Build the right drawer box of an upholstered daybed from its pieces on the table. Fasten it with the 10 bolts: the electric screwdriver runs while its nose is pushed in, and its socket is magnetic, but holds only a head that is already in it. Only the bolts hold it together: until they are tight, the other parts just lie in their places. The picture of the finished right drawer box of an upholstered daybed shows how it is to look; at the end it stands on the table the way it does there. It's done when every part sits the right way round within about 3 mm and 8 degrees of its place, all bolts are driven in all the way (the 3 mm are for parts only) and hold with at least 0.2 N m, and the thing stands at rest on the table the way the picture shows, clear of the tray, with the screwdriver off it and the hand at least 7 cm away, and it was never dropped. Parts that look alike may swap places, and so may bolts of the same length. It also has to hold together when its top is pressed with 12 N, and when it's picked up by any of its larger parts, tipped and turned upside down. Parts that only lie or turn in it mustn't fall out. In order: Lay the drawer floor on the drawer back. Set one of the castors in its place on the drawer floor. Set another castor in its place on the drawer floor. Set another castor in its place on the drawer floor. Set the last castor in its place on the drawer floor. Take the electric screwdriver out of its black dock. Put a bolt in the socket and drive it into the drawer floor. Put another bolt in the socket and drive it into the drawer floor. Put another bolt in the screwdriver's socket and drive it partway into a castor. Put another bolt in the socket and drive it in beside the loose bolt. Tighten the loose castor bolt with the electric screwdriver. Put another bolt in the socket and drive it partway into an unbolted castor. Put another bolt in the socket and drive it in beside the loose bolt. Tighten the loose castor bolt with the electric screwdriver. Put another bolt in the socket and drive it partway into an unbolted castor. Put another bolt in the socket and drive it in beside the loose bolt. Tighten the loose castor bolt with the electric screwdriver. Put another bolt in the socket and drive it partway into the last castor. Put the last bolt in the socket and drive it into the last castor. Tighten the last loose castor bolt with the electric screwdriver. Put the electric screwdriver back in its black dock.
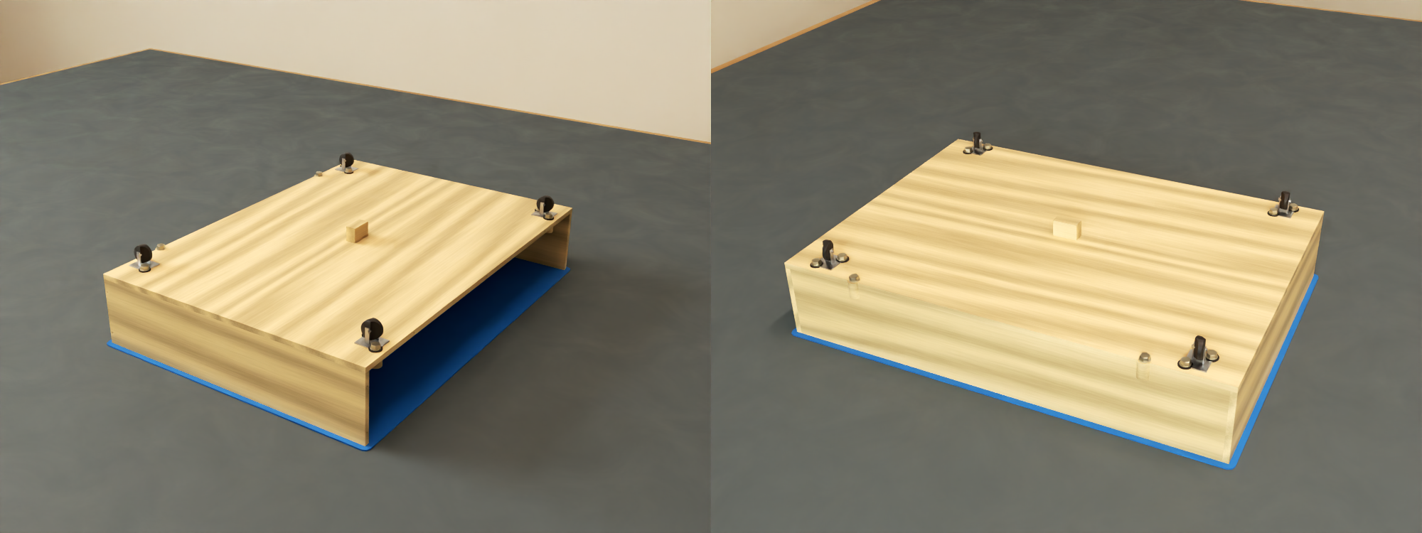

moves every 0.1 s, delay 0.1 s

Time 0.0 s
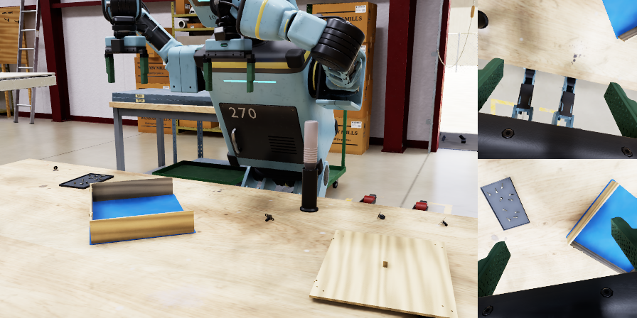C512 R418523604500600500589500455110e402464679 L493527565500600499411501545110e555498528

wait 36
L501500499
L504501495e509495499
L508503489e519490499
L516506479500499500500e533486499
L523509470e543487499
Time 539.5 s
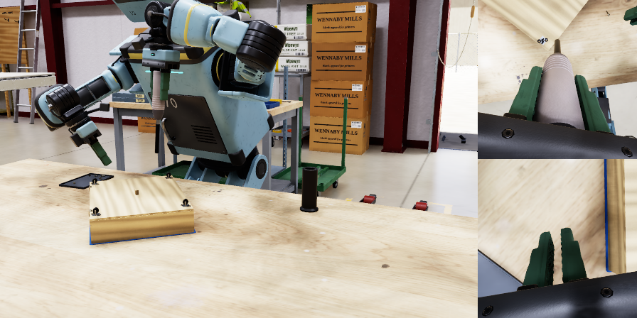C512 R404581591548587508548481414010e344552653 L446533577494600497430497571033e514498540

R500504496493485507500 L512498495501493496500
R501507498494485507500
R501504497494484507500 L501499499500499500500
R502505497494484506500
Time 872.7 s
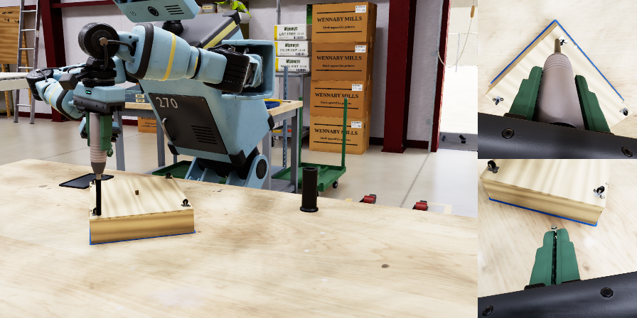C512 R404574594541555428425476439001e323529684 L426550496493600504422492562033e490511539

L504497506495500503500
L501497498501500500500
L496497493504500497500
L496497498501500499500
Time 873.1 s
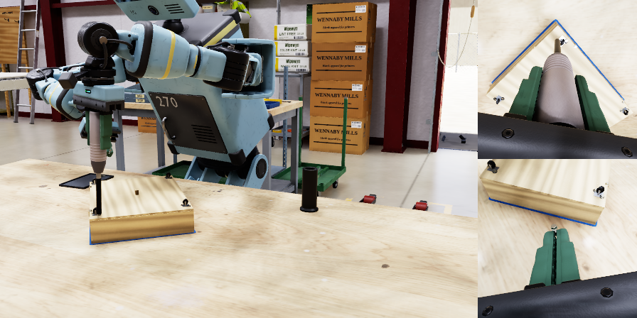C512 R404574595541555427425476439001e323529684 L426549496494600504422493562033e490510539

L501496503497500501500
L503492503498500502500
L502488501
L500484499
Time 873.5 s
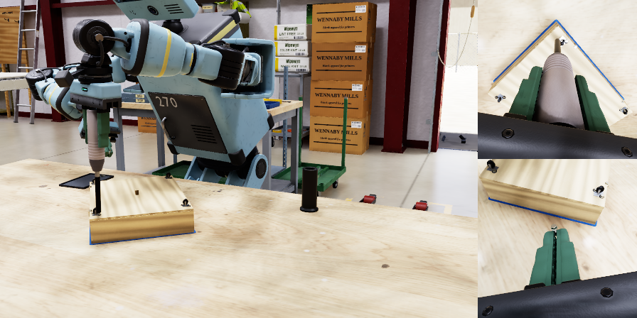C512 R404574594541555428425476439001e323529684 L425548496495600503422494562033e489509539

L500484499
L501490500
hold
hold
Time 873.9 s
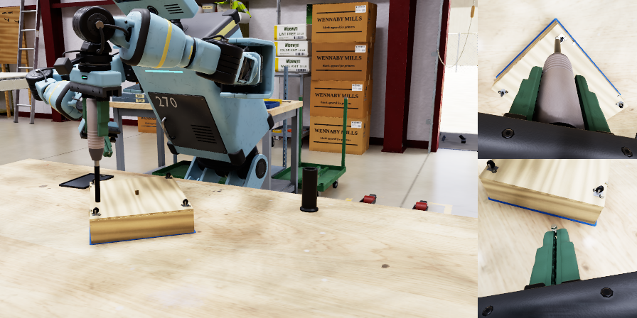C512 R404574594541555427425476439001e323529684 L426542496494600503422494562033e488507540

hold
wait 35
L500498500
L500494500
L500488502
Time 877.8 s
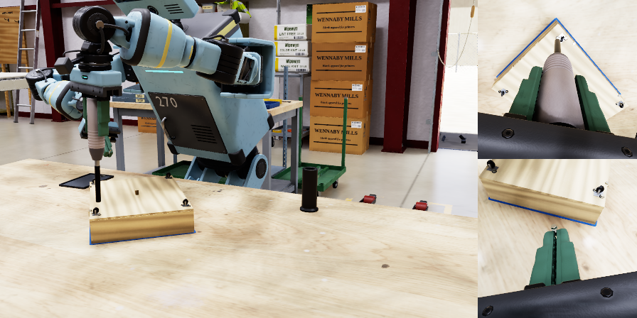C512 R404574594541555428425476439001e323529684 L426542496495600503422494562033e488507540

L499485515500500502500
L498486530500500503500
L499490541500500503500e527502496
L497493548500500504500
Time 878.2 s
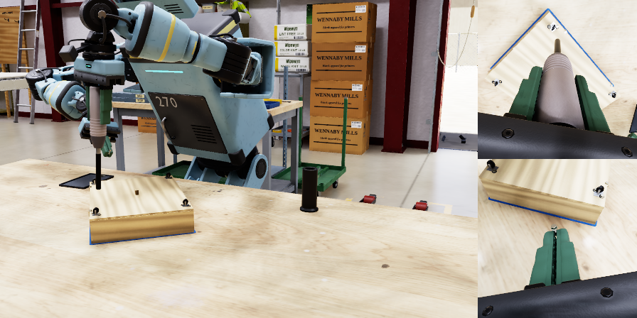C512 R404574594541555428425476439001e323529684 L425536505491600503422492562033e493506539

L497494550501500504500
L497492550501500505500
L497495550501500504500
L497495550501500504500
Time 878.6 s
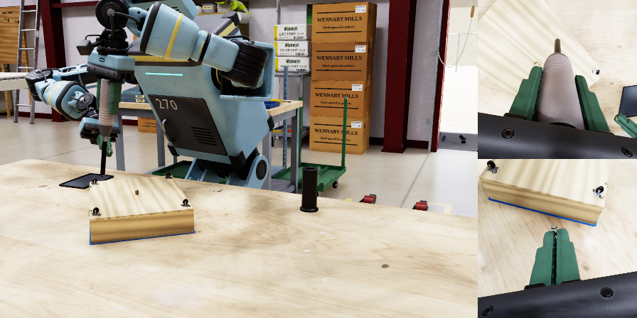C512 R404574594541555427425476439001e323529684 L424534526485599503423487562033e502508538

L496494550501500504500e506498500
L495494550500500504500
L495495551500500505500
L496495551501500505500
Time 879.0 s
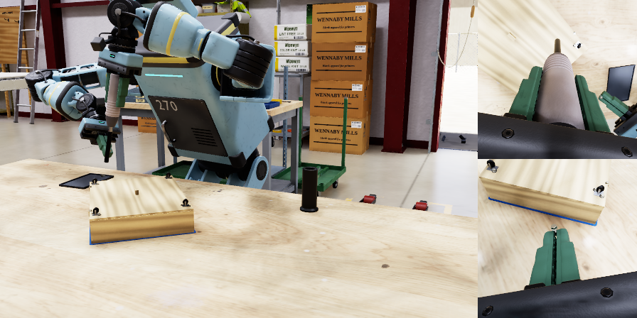C512 R404574594541555427425476439001e323530683 L422532548479598502424482562033e505508538

L497496550501500504500
L496495550501500504500
L496494551500500504500
L496495551500500505500
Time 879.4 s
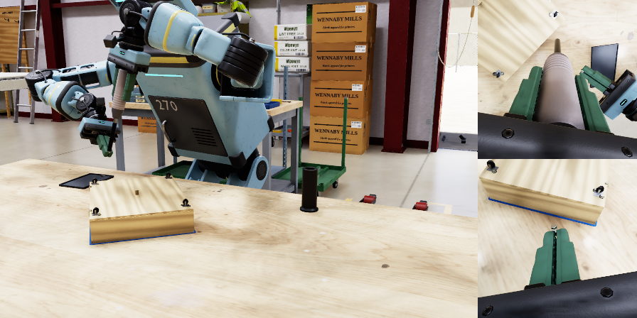C512 R404574594541555428425476439001e323530683 L421531571473596503425477562033e502506538

L496496547501500505500
L496498540501500504500
L496503526
L495508513500500501500
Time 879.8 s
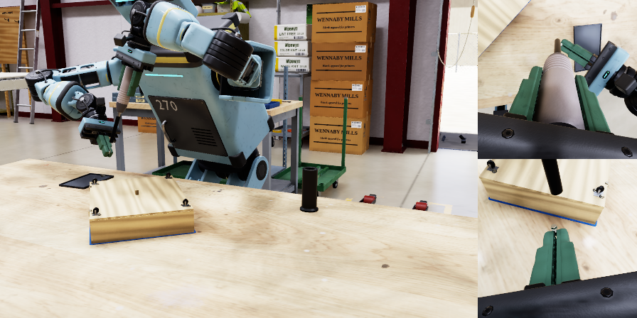C512 R404574594541555427425476439001e323530683 L419530590467594503426472562033e493503539

L497506504
hold
L500499500
hold
hold
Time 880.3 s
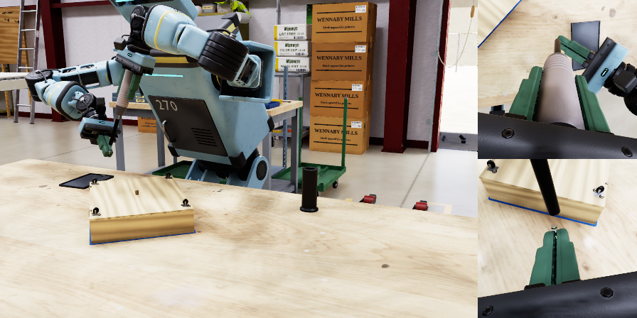C512 R404574594541555428425476439001e323530683 L418532592466594503427472562033e490504539

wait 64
R500499500
R500496498
R501493497
R501492498
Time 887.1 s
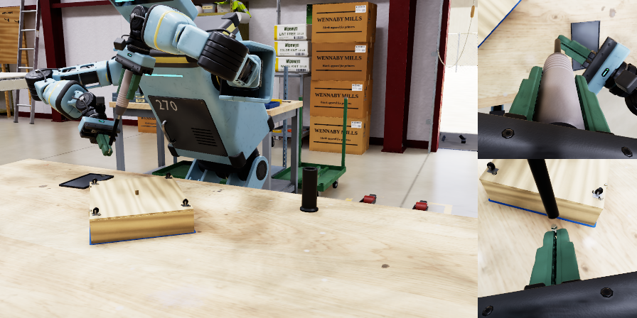C512 R404573594541555427425476439001e323529683 L418532592466594503426472562033e490504539

R501492499
R501494499
R502496499 L500499500499502500500
L500499500497509501500
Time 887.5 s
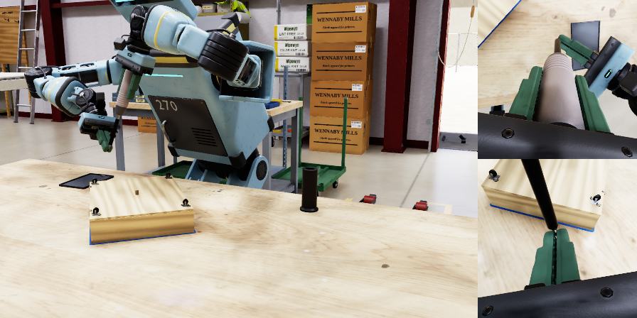C512 R404570593541555428425476439001e323527682 L418532592466594503427472562033e490504539

R501498500 L500500500495515501500
L500500500494517501500
L500500500494518501500
L500500500494518501500
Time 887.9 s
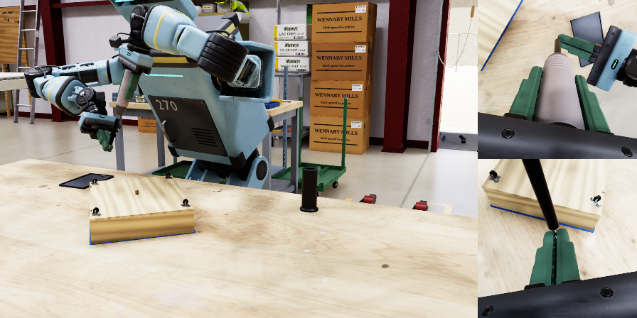C512 R404570593541555428425476439001e323527682 L418532591466594503443477579033e490504539

L500499500494517501500
L499499501494517501500
L499499500495517501500
R500500500 L500499500494517502500
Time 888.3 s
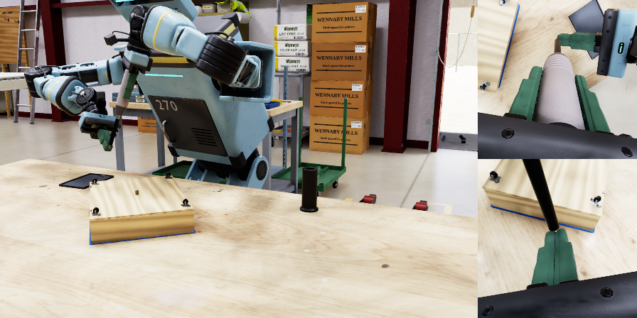C512 R404570593541555428425476439000e323527681 L418532591466594503466485593033e489505539

L500499500494518502500
L500499500494518501500
L500500500495517501500
L500500500495517501500
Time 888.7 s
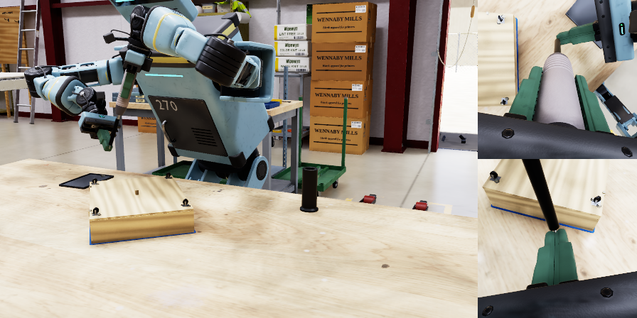C512 R404570593541555428425476439000e323527682 L418532591466594503493495600033e489507539

L500500500496513501500
L500499501501500500500e502498500
L500499502506488500500
R500501500 L500500500500502500500
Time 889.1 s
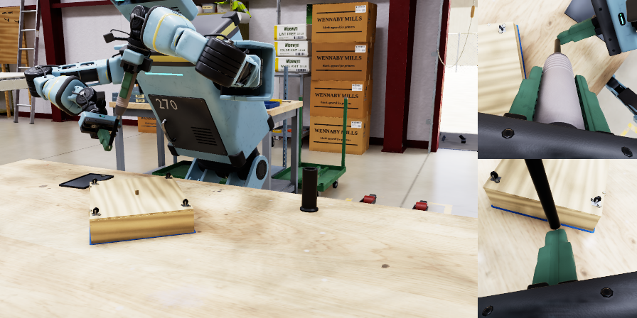C512 R404569593541555427425476439000e323526682 L418532591465594502501498600033e489507539

L500500500497509500500
hold
hold
L500499500
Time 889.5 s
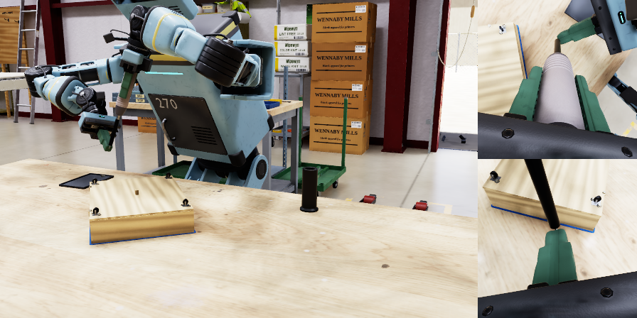C512 R404570593541555427425476439000e323526682 L418532591466594502505500600033e489507539

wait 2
R500501500
R499503500
R498506499
R498508499
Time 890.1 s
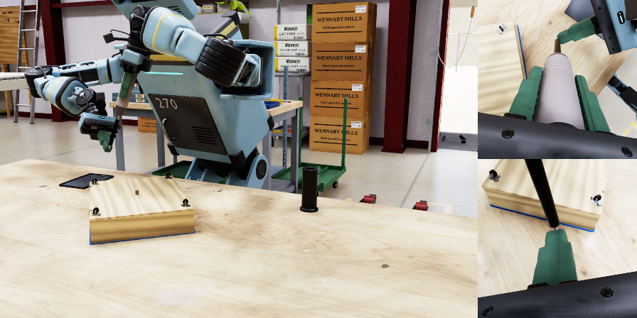C512 R404571593541555427425476439000e323527682 L418532591466594502505500600033e489507539

R498508500 L500499500501500501500
R497508501
R497506501 L501499500500500500500
hold
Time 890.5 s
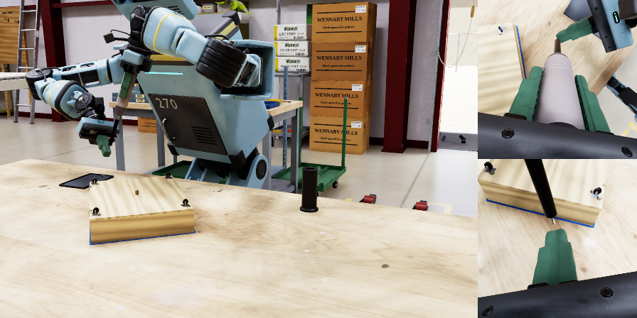C512 R403574593541555428425476439000e323528683 L418532591465594503505499600033e489507539

hold
hold
hold
hold
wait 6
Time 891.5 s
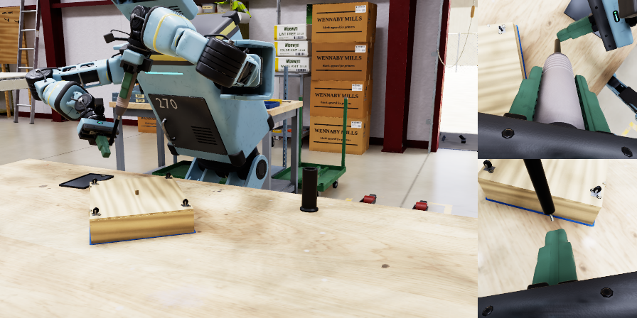C512 R403575593541555428425476439000e323529683 L418532591466594502505499600033e489507539

hold
hold
hold
hold
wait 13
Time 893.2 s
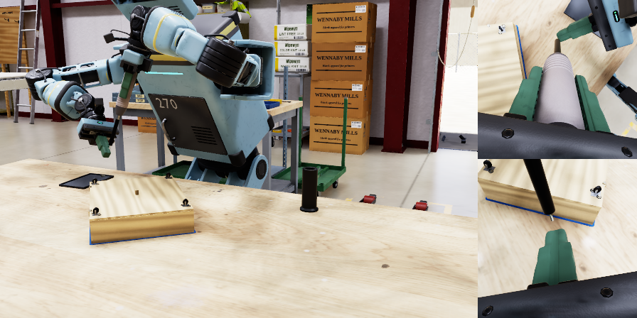C512 R403575593541555428425476439000e323529683 L418532591466594502505499600033e489507539

hold
hold
hold
hold
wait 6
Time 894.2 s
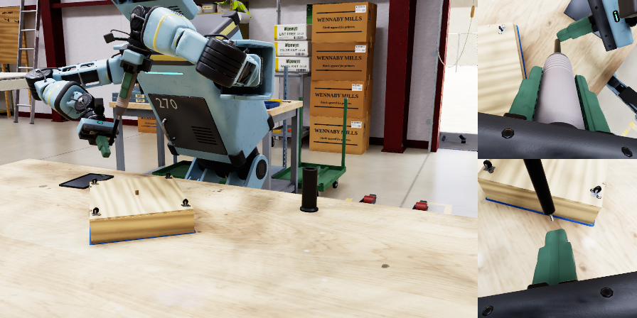C512 R403575593541555428425476439000e323529683 L418532591466594502505499600033e489507539

hold
hold
R500500500500500500514
R500500500500500500511
hold
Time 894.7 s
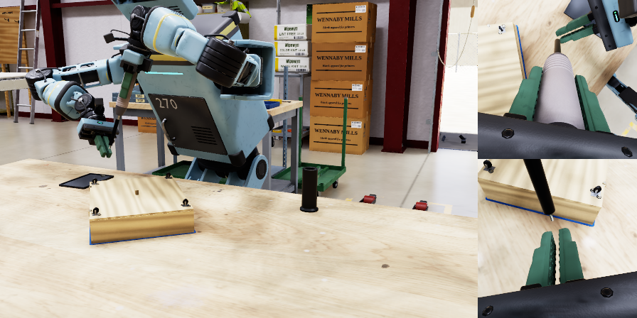C512 R403575593541555428425476439013e323529683 L418532591466594502505499600033e489507539

hold
R499500501 L501498500
R496502505502501500500 L505494498
R493505510504503500489 L511492492500498499500
R492507514508507500500 L519496480501493498500
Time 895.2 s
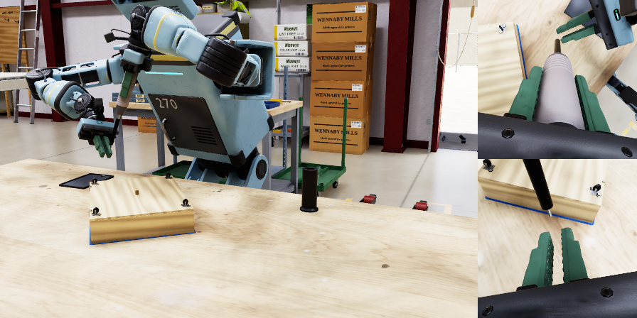C512 R402575594541556428424477439011e323528684 L419531591466594502505499600033e490507539

R492509515513511500500 L525500467502489497500
R493508514514512500500 L529503459503486496500
R494507513514512500500 L531504455503484495500
R494507514514512500500 L530504454503484494500
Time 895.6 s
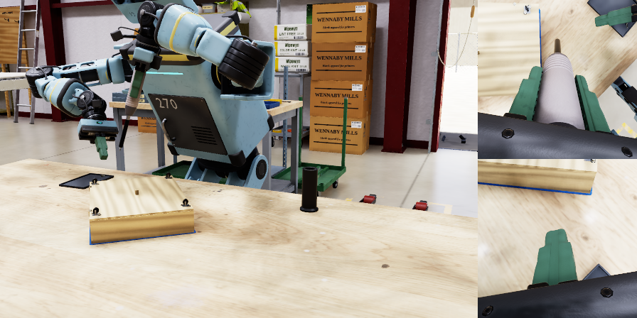C512 R398578600531567433416486447000e322527686 L429531577470595500490496599033e505509538

R494506515514512500500 L529504454503484495500
R494506515514512500500 L529505453503484495500e537503507
R495506514514512500500 L529504452503485495500
R495507514515512500500 L529505453502485495500
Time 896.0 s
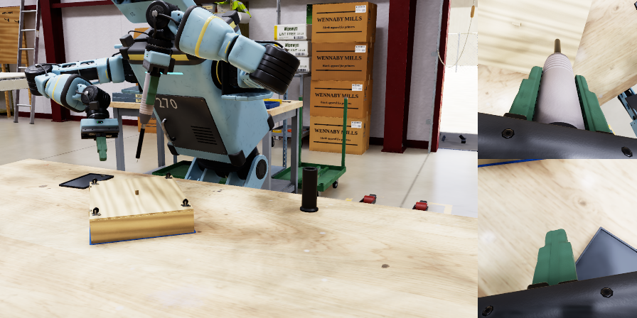C512 R396581607520580444408496462000e323524683 L442533557478598499465493593033e523511540

R495507515515512500500 L531506454502484495500
R496505516514512500500 L531503454503484495500
R496505516514512500500 L531502454503484495500
R496505515514512500500 L530503454503484495500
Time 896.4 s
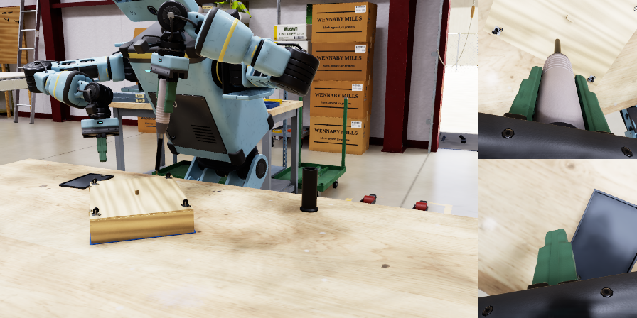C512 R394584613511591460402503480000e324522678 L456536536486599499443492582033e534513543

R496505515514512500500 L528504455502485495500
R496506516514512500500 L525507459502487495500
R496506516514512500500 L520509467502489496500
R496505516514512500500 L511511481501493498500
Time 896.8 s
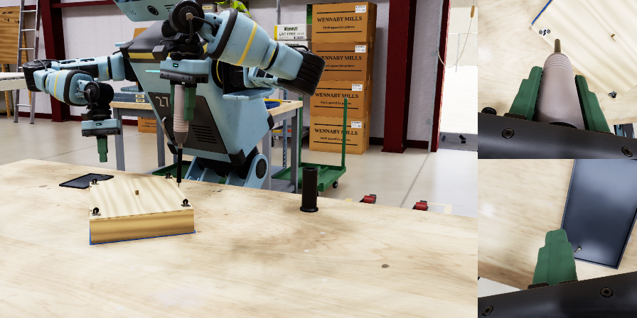C512 R392586620506598479400506500000e325521674 L469538516493600502426494567033e537514544

R495504515514512500500 L504511493e503500501
R496504516514511500500
R496505516514511500500
R497508515514512500500
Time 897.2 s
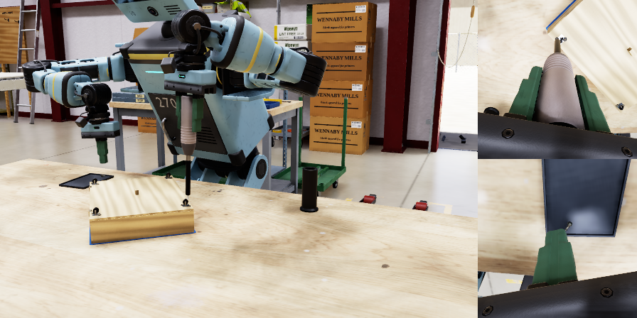C512 R390589627504600500402504519000e325521672 L472543511495600502422495562033e538514545

R497512514512510500500
R498514508507506500500
R499513503
R500507501
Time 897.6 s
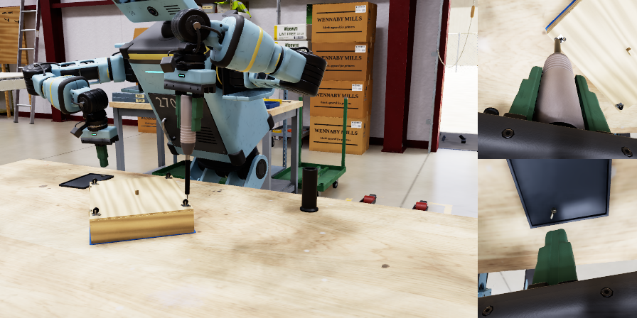C512 R388593632505599516406500533000e326524671 L472543511495600502422495562033e538514545

R500502500500500500500
hold
hold
hold
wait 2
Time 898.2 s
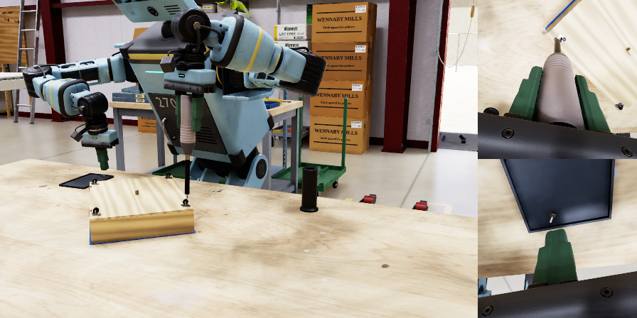C512 R389595632505599516406500534000e326525671 L472543511495600502422495562033e538514545

hold
hold
hold
hold
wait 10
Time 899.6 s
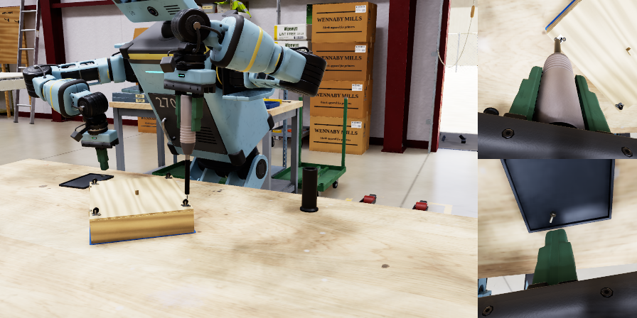C512 R389595632505599516406500534000e326525671 L472543511495600502422495562033e538514545

hold
hold
hold
hold
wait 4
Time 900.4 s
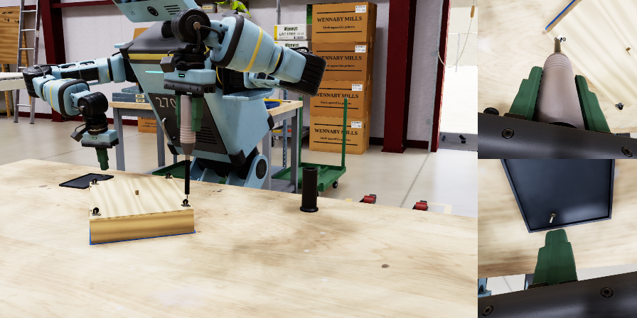C512 R389595632505599516406500534000e326525671 L472543511495600502422495562033e538514545

hold
hold
hold
hold
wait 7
